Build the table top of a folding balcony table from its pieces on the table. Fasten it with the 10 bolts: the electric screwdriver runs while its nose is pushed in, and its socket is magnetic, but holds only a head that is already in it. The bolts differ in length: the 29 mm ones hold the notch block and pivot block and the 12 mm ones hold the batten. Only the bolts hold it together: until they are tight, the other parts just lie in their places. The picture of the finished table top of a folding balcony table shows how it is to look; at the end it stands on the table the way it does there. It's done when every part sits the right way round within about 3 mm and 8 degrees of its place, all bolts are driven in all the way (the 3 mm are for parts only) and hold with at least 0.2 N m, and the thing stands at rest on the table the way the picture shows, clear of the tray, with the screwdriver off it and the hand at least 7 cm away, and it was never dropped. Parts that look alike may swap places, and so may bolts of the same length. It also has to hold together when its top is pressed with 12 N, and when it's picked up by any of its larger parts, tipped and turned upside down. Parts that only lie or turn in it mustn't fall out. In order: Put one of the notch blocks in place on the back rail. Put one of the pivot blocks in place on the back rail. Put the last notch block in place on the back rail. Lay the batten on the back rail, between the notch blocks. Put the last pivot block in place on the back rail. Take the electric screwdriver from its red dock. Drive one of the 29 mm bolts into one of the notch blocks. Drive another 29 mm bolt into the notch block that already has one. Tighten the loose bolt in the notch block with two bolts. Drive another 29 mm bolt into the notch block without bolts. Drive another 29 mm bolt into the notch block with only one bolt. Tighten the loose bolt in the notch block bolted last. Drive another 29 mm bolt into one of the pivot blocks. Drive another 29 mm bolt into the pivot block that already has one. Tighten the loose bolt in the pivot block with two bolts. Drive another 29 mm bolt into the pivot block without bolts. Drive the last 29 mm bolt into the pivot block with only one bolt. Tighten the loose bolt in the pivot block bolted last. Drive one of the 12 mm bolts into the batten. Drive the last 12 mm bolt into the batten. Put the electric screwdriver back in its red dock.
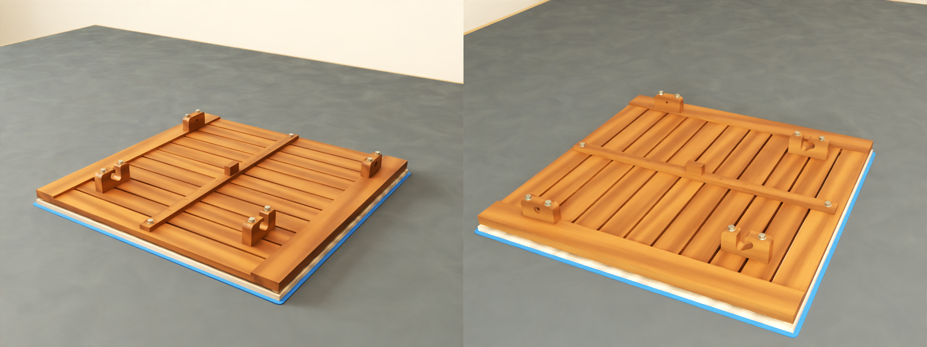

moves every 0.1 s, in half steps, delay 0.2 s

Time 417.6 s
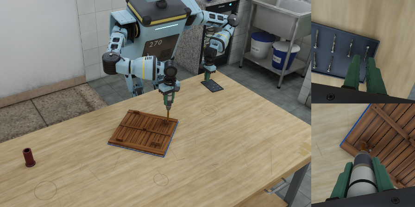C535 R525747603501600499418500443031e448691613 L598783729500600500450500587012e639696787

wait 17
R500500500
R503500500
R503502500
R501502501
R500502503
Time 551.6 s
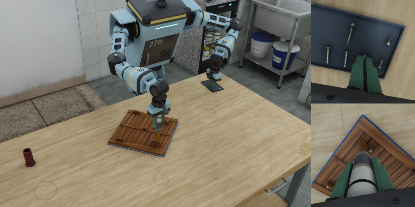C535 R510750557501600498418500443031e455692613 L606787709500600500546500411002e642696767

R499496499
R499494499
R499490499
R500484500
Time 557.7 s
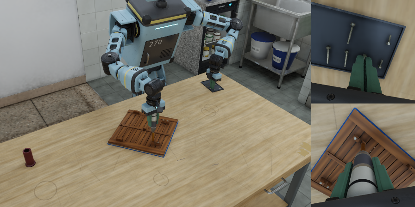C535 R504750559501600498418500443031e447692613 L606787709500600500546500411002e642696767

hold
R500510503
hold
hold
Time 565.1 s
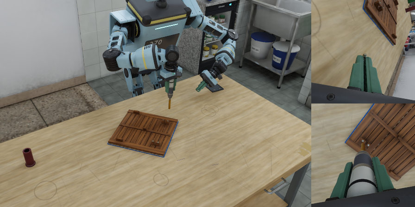C535 R529724607501600499418500443031e452686612 L569762659428544446432438540002e633718760

R541474576 L458480444423524489500
R541476576e547472501 L459478443424518487500
R541480573e548464503 L459480448430512488500
R541482570 L457482452442508490500
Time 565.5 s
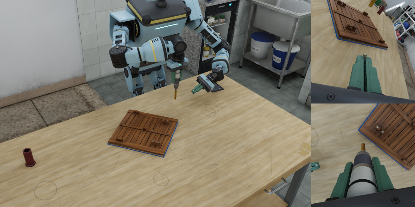C535 R537719621501600499418500443031e461680612 L562758648422522442438472573002e620736755

R540490563 L454490458461506492500
R541500552503500500500 L457496464480502496500
R533506537 L465500473492500500500
R523508523500500500500 L476500482
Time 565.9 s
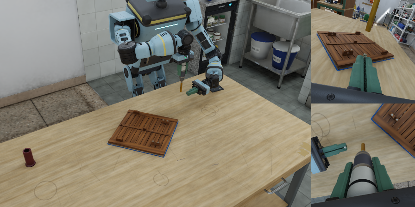C535 R547717636500600500418500443031e472676614 L551755638420507441440499580002e608744747

R511504512 L487500488
hold
R501500501
hold
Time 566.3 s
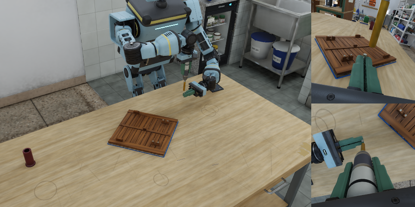C535 R549718638500600499418500443031e476677614 L549755636420506441440500580002e605745744

hold
hold
L499500501
hold
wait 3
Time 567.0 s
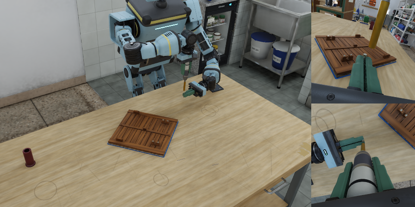C535 R549719638500600499418500443031e476677614 L549755636420507441440500580002e606745745

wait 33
R501500499
R500504497
R502508496
R502508496
R502506496
R500504494
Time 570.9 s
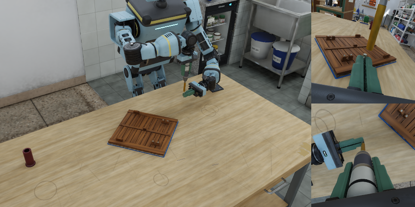C535 R549720637500600499418500443031e476678614 L549755636420507441440500580002e606745745

R500506494
R502506496
R502504496
R501502499
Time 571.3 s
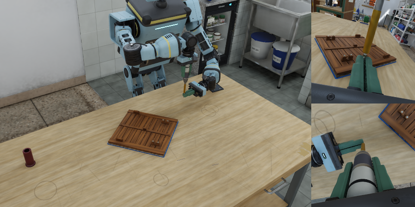C535 R549722636500600499418500443031e476679614 L549755636420507441440500580002e606745745

hold
R501500504
hold
R498500504
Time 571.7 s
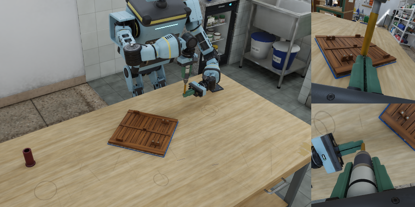C535 R550723636500600499418500443031e476679614 L549755636420507441440500580002e606745745

R496500501
R494500500
R496500498
R497500497
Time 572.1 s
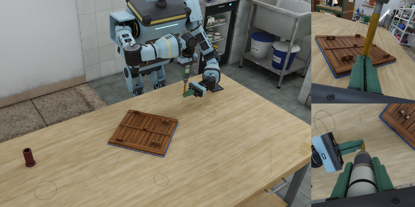C535 R549723637501600499418500443031e476679614 L549755636420507441440500580002e606745745

R500500497
R503500497
R504500499
R504500502
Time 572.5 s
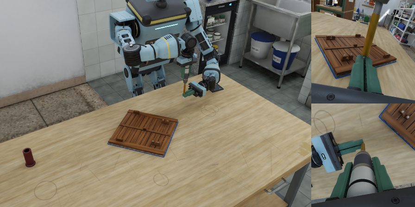C535 R549723636501600500418500443031e476680614 L549755636420507440440500580002e606745744

hold
R500500503
R497500503
R494500503
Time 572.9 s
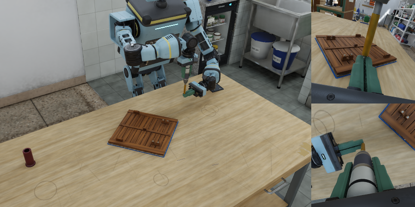C535 R550723637500600499418499443031e476679614 L549755636420507441440500580002e606745745

hold
R496502498
R497502497
R500502497
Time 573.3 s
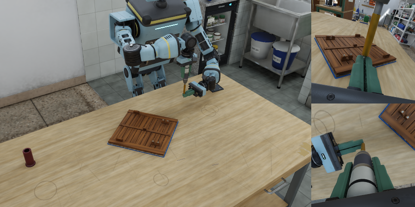C535 R549723637501600500418501443031e475680614 L548755636420507441441500580002e606745744

R501504499
R503506503
R503508503
R501510501
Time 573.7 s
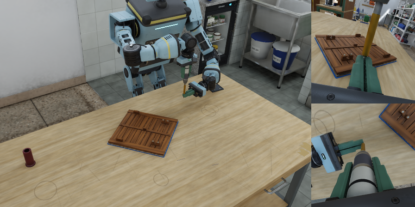C535 R549723637501600499418500443031e476680614 L549756636420507441440500580002e606745744

R500510503
R499510501
R499508501
hold
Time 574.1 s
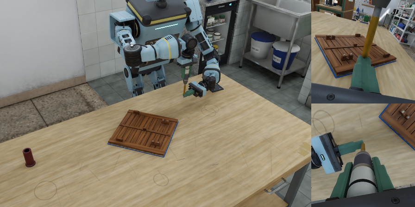C535 R549724637500600499418500443031e476680614 L549756636420507441441500580000e606745745

R499502501
R500496500
hold
hold
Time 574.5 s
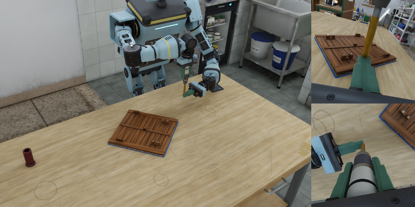C535 R549724637501600499418500443031e476680614 L549755636420507441440500580000e606745745

hold
hold
hold
hold
hold
R499502501
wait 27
L500498500500500500514
L500498500500500500510
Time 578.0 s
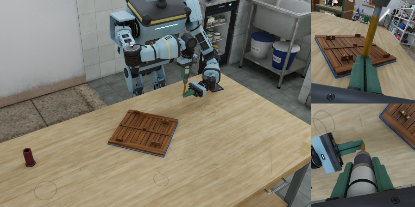C535 R549724637501600499418500443031e476680614 L549755636420507441440500580002e606745745

L500498500
hold
L503498503
L509498508
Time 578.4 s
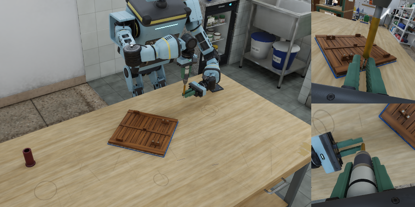C535 R549724637500600499418500443031e476680614 L549755636420507441440500580012e606745744

L522498518
L538498530
L551500543504500502500
R499494501 L560504549515498502500
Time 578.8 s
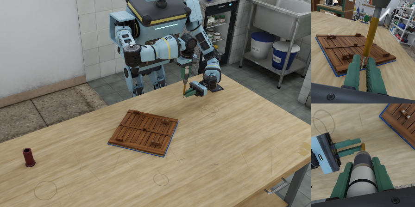C535 R549724637500600500418500443031e476680614 L552755639420507441440500580012e608745748

R486492499 L558506553531496505500
R463494495e464492492 L551510557551492508500
R440500492 L546514558565488509500
R417504491 L541518557572484511500
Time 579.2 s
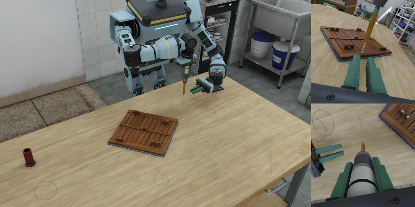C535 R547724637500600499418500443031e472680613 L564756650421515440439485577012e619737760

R401506489 L536522559574478511500
R394504487 L536522559576474510500
R393506488 L539520562576470510500
R393512488 L540520563572464508500
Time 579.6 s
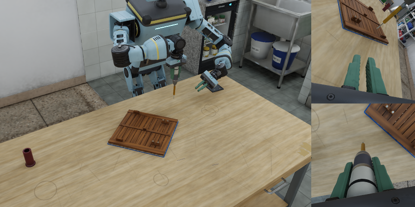C535 R528725634501600499418500443031e452681612 L573760662427540444432445549012e632721767

R394514490 L542518565570460507500
R394512490 L540516566569456505500
R396512489e384492545 L542516565565452504500
R396512489 L543516563562448501500
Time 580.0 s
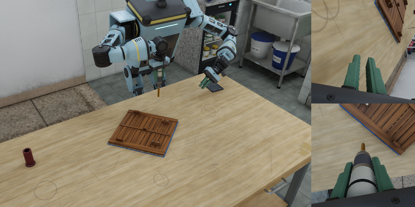C535 R502728632501600499418500443031e427682617 L583764678440566455431429486012e638707773

R401514489 L543514563560444498500
R411522491 L542516565557442495500
R431526495500500500500 L542514565553438493500
R455532497 L542514565549436491500
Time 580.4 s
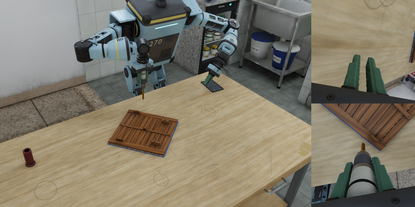C535 R483731629501600499418500443031e403681630 L591767690455583466445444438012e639700780

R477532499 L543512563546434488500
R493524498 L543514563543432485500
R499514499 L542514565538432482500
L542514567532432479500
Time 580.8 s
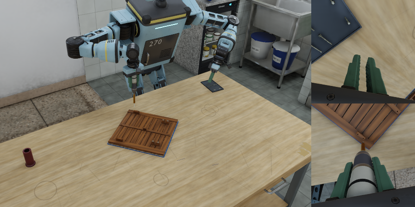C535 R475739629501600499418500443031e397681635 L601770706478596483487479403012e639696785

L536516559528438480500
L530524543521450484500e500500500
L521534527513466488500
L511540515506482492500
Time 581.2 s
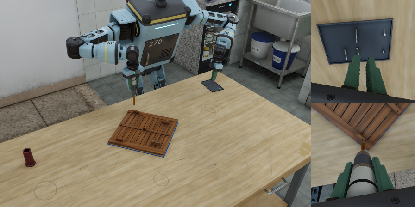C535 R475739629501600499418500443031e397681636 L609774718496600497530498405012e638696788

L501538507503494497500
L501528501
L501518499
hold
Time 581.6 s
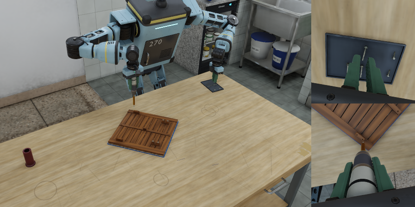C535 R475739629501600499418500443031e397681635 L611781720499600500538500408012e638699786

L500502500
hold
hold
hold
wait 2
